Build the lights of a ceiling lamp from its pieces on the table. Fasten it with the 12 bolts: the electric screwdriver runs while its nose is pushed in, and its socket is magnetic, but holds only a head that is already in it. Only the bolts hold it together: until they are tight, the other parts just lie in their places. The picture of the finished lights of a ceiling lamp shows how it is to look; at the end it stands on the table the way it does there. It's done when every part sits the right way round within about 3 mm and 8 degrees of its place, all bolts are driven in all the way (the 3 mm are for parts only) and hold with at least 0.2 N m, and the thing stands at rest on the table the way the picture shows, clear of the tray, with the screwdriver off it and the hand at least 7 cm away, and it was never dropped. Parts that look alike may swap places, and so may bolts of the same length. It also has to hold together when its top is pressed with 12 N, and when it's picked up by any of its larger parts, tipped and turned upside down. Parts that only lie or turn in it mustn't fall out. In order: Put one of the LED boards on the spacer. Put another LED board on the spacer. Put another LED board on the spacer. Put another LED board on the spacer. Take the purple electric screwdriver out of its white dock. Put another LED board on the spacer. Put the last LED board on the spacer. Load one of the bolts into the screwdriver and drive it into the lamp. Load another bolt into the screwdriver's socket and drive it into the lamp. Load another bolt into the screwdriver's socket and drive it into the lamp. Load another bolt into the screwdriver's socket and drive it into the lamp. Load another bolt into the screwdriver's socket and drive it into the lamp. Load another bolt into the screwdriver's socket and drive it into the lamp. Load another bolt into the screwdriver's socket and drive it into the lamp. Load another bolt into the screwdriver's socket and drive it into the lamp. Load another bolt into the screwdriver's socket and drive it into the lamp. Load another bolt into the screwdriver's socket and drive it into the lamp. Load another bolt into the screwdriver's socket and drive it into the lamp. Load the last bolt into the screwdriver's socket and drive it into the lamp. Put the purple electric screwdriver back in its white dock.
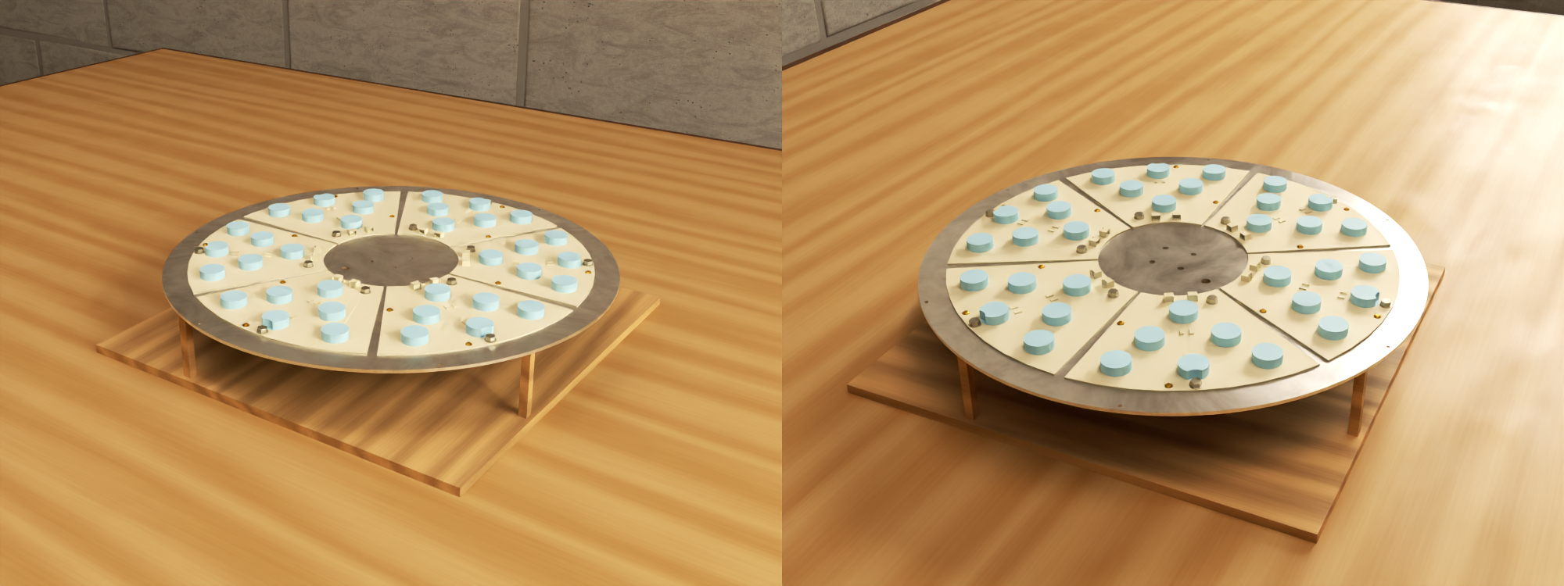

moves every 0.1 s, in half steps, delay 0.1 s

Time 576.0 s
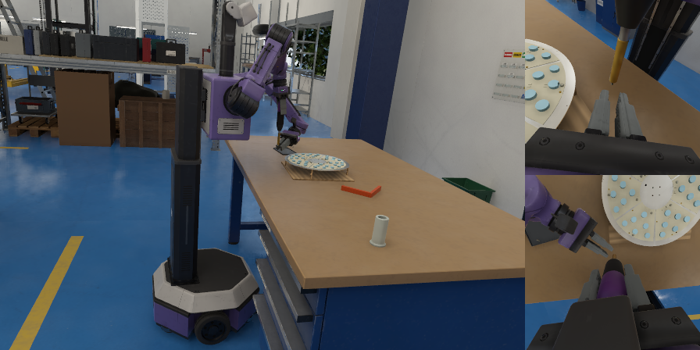C517 R529563733518598505525500403035e513480651 L528609738446544428420501560014e500527792

R598496491 L495512597528582466500
R622502488 L492512600528588461500
R638504489e561534492 L493512602524592459500
R642504489 L494510604521592456500
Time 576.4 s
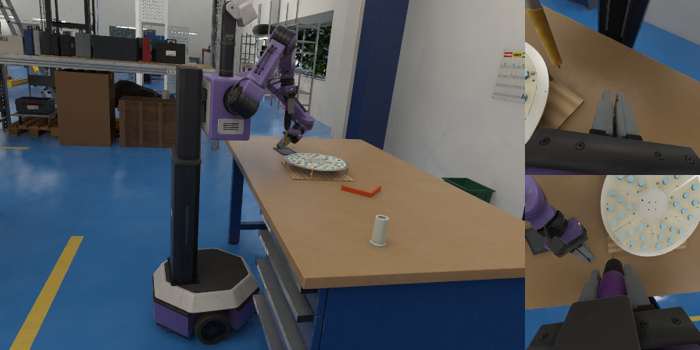C517 R543563732518598505525500403035e520484650 L527611752433562460450502586008e502522787

R644504488 L496510603512592453500e470458515
R648506488 L499508601507594452500
R651508489 L501508600503594452500e437472549
R651510489502500499500 L505508598498594452500
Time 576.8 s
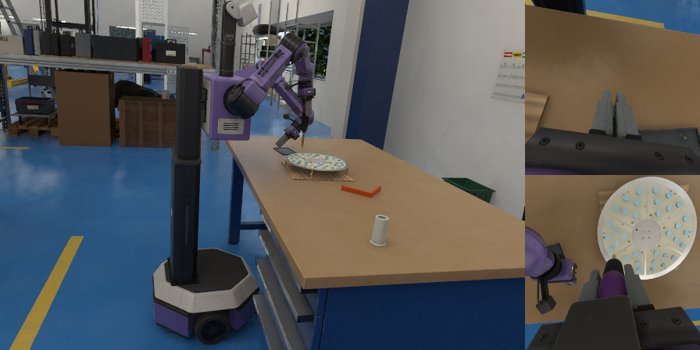C517 R564564731518598505525500403035e529491651 L526613768439579495495502600008e497516790

R650510487e559570515 L507508595492592453500
R647510485 L509506589486592454500
R638510485 L509506585480592456500e375526590
R627514485 L507504581475592459500
